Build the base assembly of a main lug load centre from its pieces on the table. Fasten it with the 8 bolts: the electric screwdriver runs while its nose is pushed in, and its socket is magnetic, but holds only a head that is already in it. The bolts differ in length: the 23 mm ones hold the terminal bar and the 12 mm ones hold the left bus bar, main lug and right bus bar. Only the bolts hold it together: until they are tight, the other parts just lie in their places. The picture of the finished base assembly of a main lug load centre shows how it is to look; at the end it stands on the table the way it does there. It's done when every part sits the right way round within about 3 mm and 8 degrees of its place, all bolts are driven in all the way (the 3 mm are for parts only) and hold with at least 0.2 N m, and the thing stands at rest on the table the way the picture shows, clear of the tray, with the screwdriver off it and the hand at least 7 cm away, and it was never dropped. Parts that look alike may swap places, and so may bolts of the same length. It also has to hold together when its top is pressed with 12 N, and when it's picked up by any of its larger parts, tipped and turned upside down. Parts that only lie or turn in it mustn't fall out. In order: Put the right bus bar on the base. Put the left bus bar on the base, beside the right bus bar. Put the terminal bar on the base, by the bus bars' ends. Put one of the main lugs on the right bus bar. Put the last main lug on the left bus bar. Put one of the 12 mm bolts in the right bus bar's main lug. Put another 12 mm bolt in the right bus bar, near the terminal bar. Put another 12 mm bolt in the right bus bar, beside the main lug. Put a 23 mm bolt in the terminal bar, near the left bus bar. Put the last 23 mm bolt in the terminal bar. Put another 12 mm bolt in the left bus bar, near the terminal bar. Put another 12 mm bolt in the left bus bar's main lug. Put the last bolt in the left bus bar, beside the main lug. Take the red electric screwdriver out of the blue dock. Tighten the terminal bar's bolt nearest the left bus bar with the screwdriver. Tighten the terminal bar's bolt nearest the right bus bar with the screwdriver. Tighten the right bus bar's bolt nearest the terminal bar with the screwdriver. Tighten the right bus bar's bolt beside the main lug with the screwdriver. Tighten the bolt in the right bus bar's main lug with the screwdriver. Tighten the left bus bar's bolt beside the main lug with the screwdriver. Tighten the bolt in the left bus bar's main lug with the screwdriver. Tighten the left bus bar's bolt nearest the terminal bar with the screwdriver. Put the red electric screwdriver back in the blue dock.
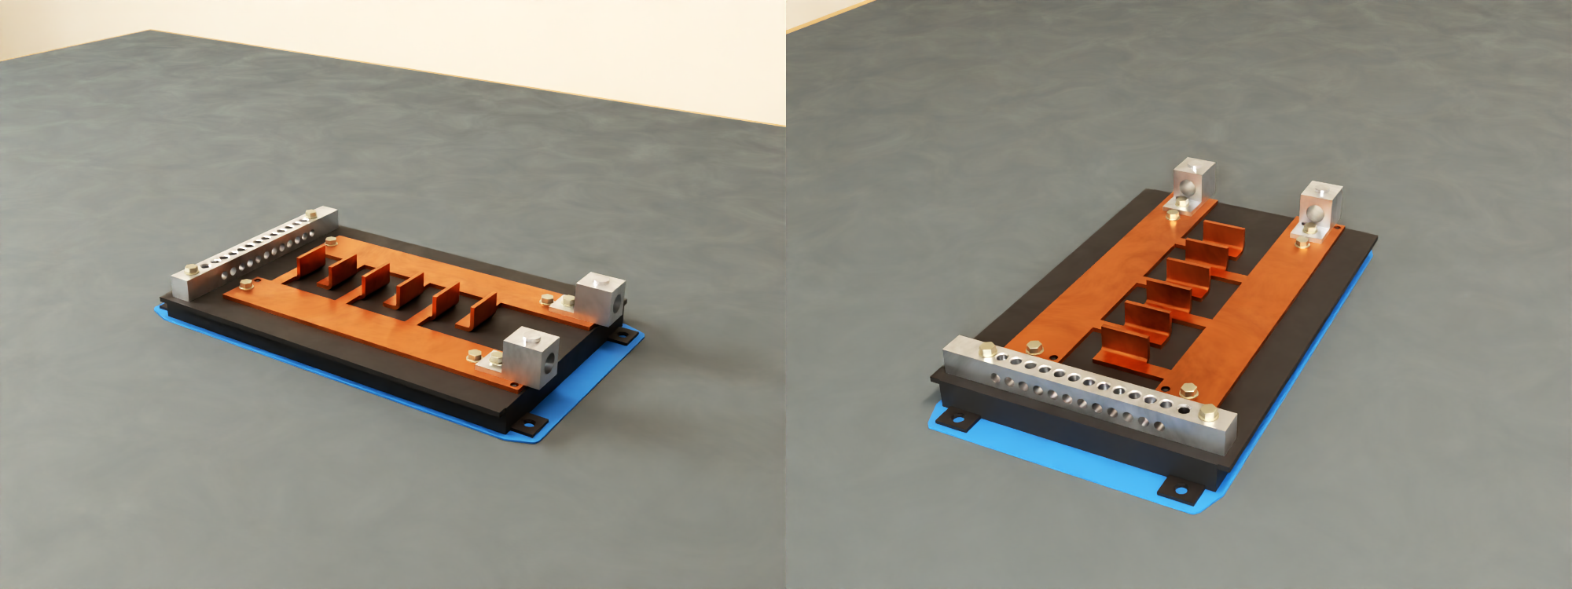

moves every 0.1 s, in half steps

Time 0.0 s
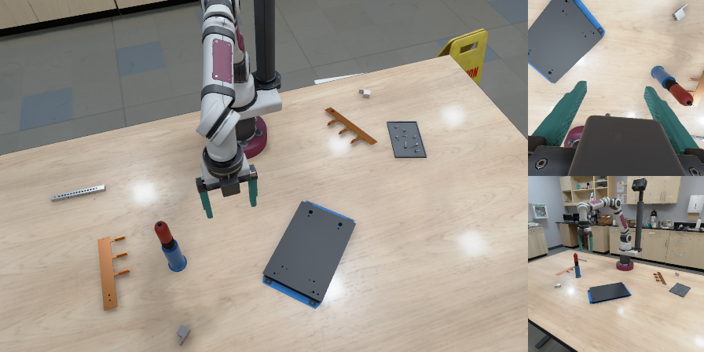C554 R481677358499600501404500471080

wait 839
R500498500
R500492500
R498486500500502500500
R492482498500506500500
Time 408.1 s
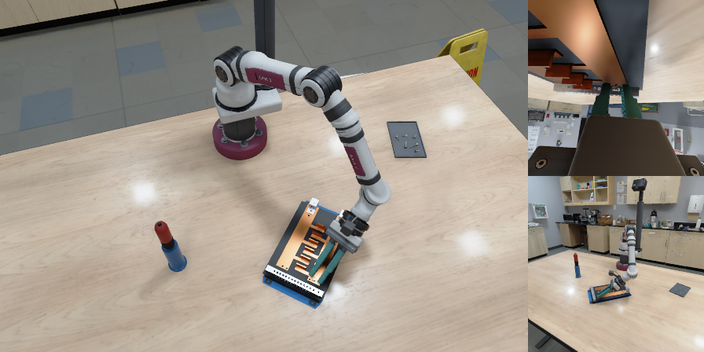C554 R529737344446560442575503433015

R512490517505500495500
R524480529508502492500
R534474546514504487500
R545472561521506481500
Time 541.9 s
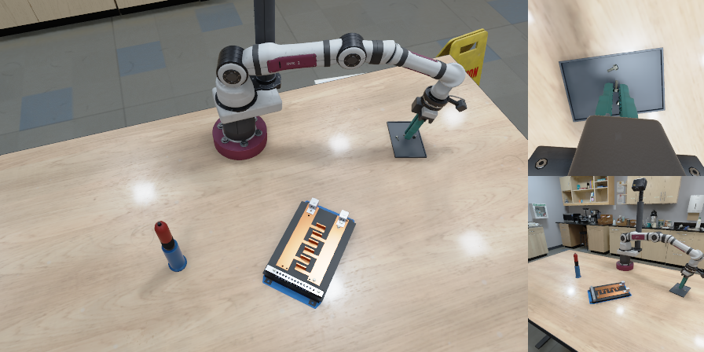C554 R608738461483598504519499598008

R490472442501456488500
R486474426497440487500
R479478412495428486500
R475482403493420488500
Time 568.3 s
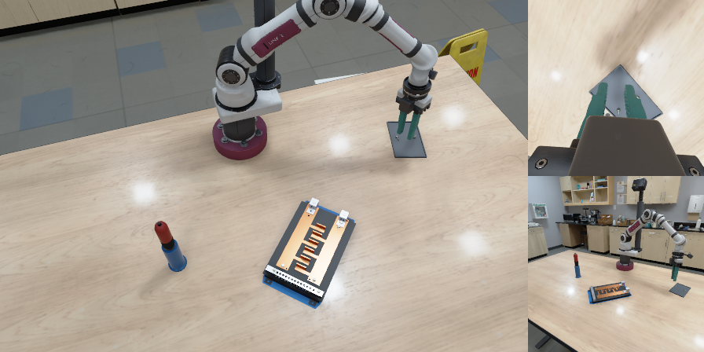C554 R599721449506599492438510578023

R516526576517554504500
R511536556514540503500
R504540534508524502500
R502536515504512501500
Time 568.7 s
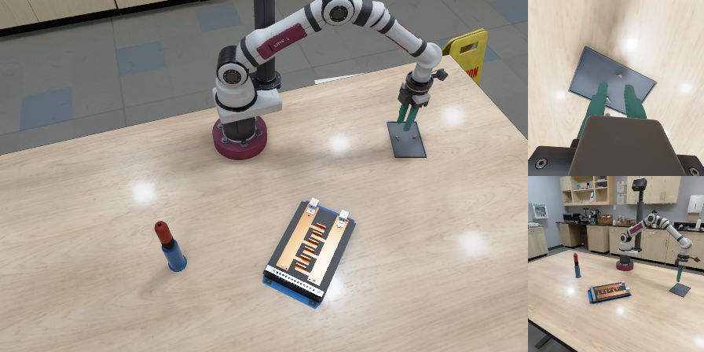C554 R601728461501600499465501594023

R503524505
R502514500
hold
R500502500
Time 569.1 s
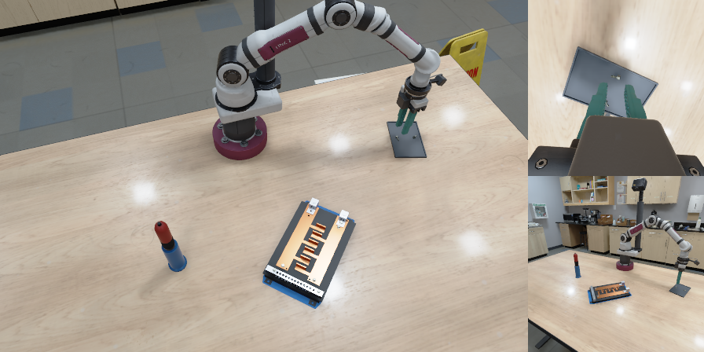C554 R602731462501600500467500594023

hold
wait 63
R500502500
R500506500
R502512500
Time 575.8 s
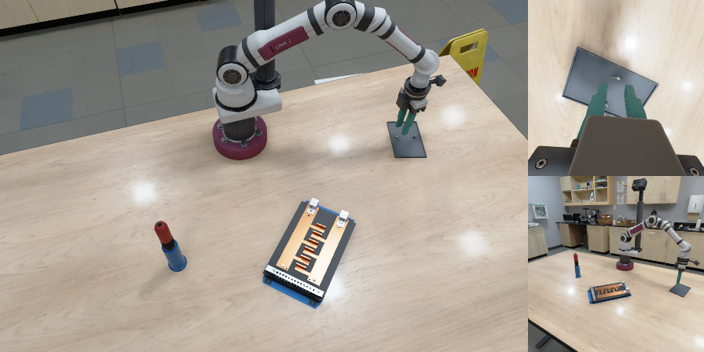C554 R602732462501600500467500594023

R500522500
R500530502
R500532500
R500530500
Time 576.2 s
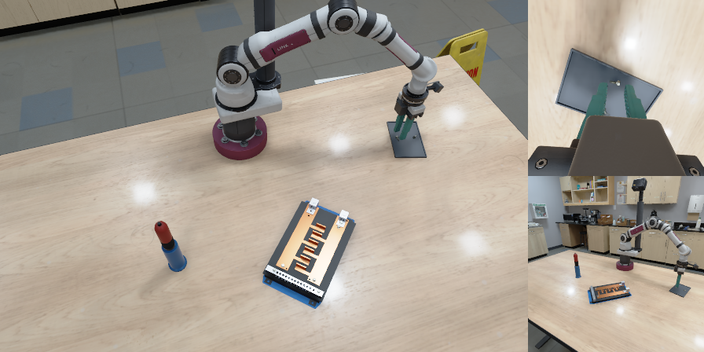C554 R602738462501600500467500594023

R500526500
R500520502
R500514500
R500508500
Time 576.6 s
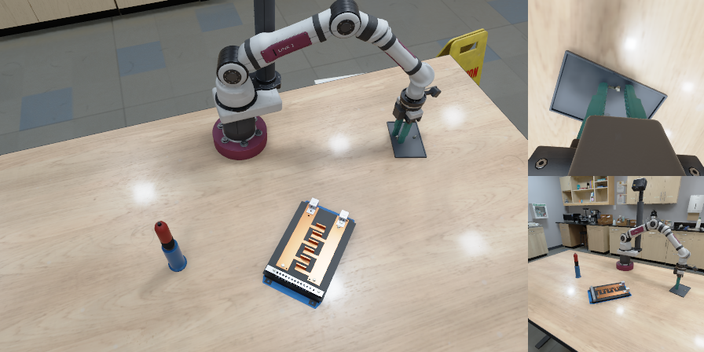C554 R602742462501600500467500594023

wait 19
R502502500
R502500500
hold
hold
hold
R500500500500500500477
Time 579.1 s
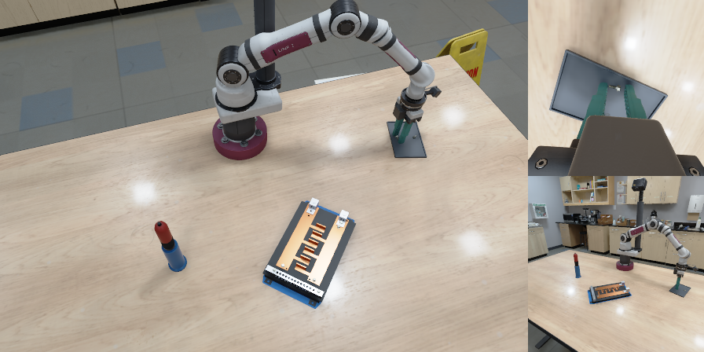C554 R602742462501600500467500594023

hold
hold
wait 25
R500498498
R500492498
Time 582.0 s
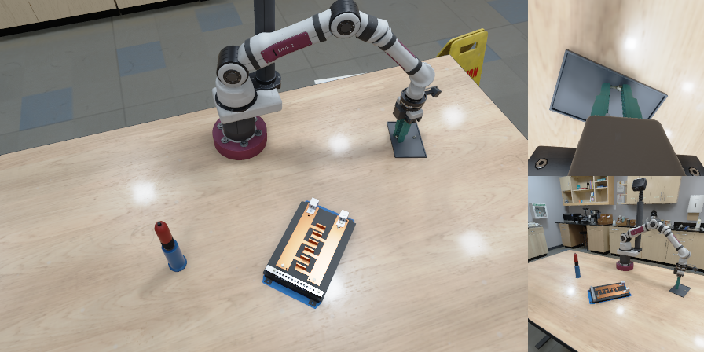C554 R602742462501600500467500594016

R498484491500502500500
R491480479500506500500
R483478463500510500500
R472478448500516502500
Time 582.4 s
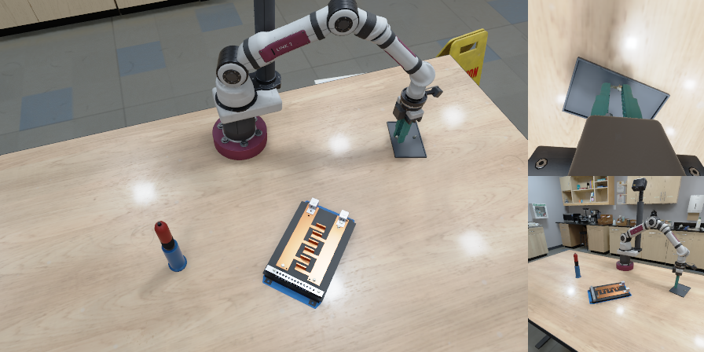C554 R601739459502600500469500595016

R461486433500522502500
R454498420500526502500
R452508422500524502500
R455514435500522502500
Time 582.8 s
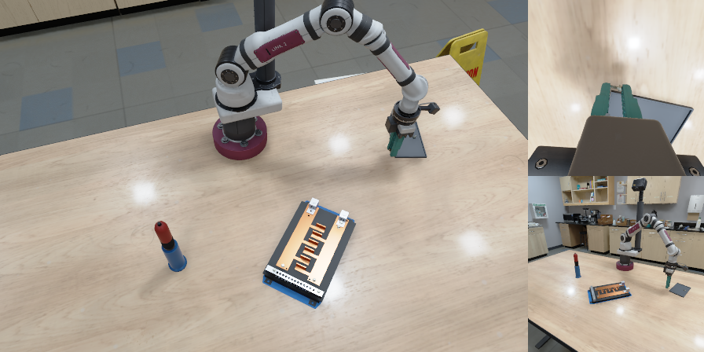C554 R592737444502600501486499599016

R463520451498516501500
R475522467498510501500
R486520482498506501500
R494514492
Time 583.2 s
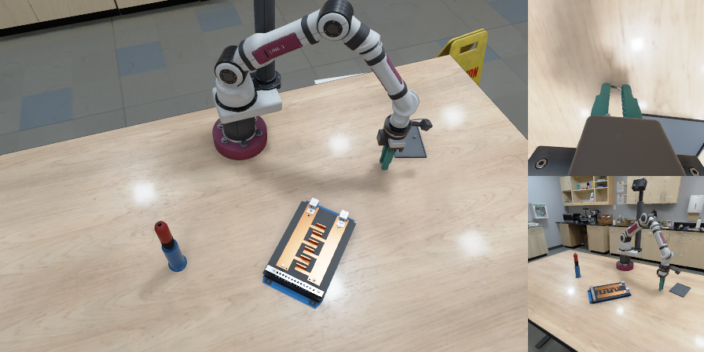C554 R585741435501600500496500600016

R499508498
hold
hold
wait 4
R500502500
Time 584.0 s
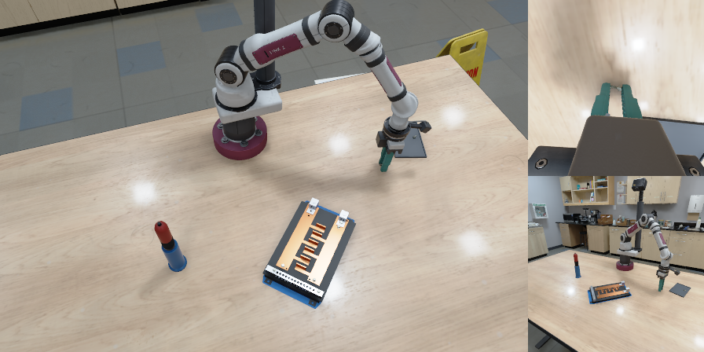C554 R585742434501600500497500600016

R500504500
R500504500
R500504500
R500504500
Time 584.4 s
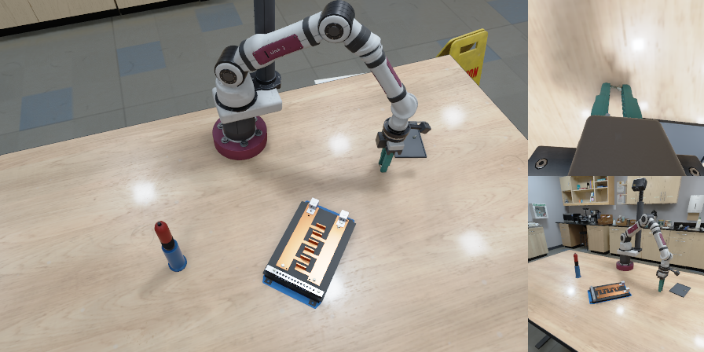C554 R585743434501600500497500600016

R500500500
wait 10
R500500500500500500515
R502500500500500500508
hold
R500500500
hold
hold
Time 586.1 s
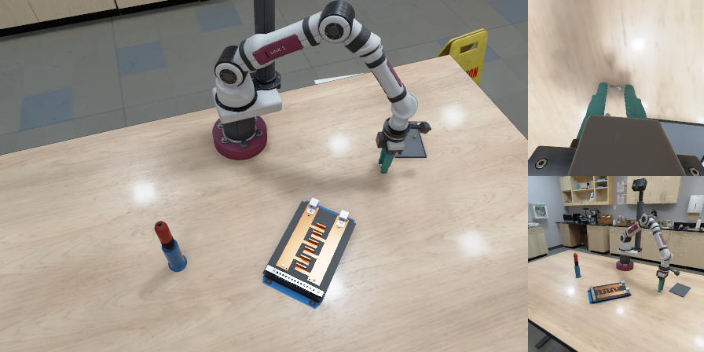C554 R585743434501600500497500600024

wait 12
R500496500
R498490500
R498482500498492500500
R498474501496482501500
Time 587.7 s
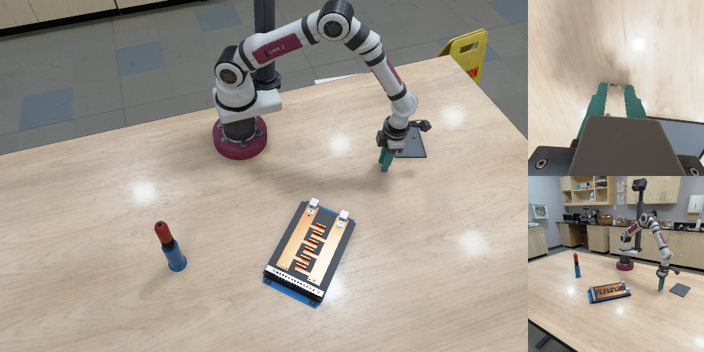C554 R585741434501600500496500600024

R499470504491466502500
R501466504485450502500
R501470504480438505500
R499474506479428511492
